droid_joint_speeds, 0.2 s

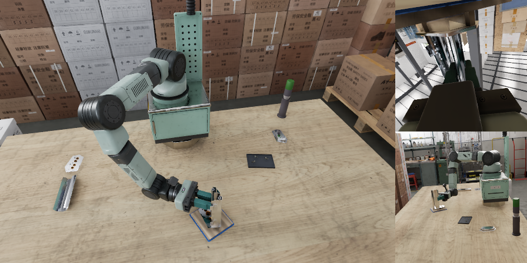R joints 37 83 21 108 89 71 -8, 464 59 96, 51 86 4, -86 51 1, 19. Camera 904 -67 800, -75 13 -65, 18 98 -1

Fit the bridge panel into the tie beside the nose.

[-0.01, -0.02, 0.00, 0.02, 0.02, -0.04, -0.02, 0.89]
